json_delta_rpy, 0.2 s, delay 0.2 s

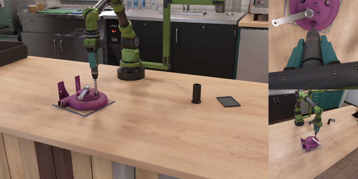R 462 43 211, 0 0 -100, -97 -25 0, 33. Camera 1647 825 614, -84 -41 -36, -43 90 -2

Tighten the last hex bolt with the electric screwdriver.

{"arm": {"grip": 0.00}}
